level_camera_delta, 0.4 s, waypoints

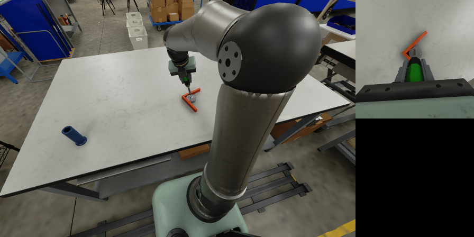R 43 403 539, 24 94 26, 97 -23 -8, 27. Base. Camera 550, 0 80 60, 100 0 0

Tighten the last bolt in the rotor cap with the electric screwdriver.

R543484517477500525473 B500500500
